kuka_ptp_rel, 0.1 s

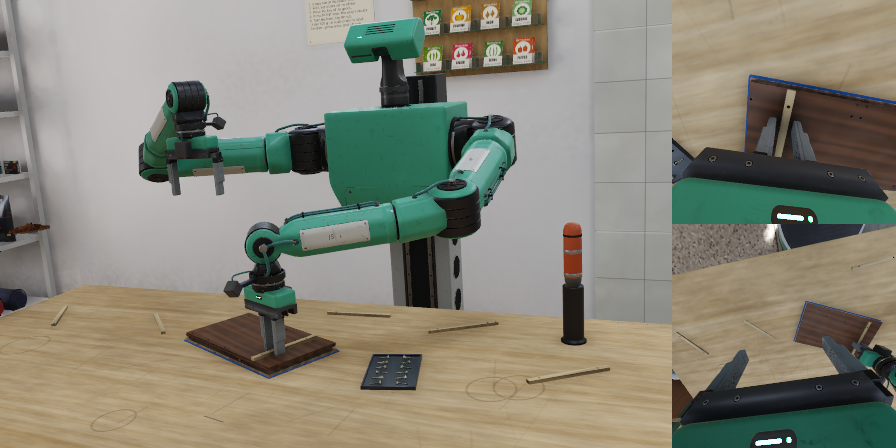R joints 89 63 -61 117 -77 115 -124, 473 -333 310, 0 0 -100, 0 100 0, 110. L joints 78 5 -88 65 79 -86 37, 661 -52 31, -1 0 -100, -41 -91 0, 23. Torso joints 553. Base. Camera 1798 657 528, -88 -43 -19, -42 90 -8

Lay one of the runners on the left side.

L: GRIP(24.5)
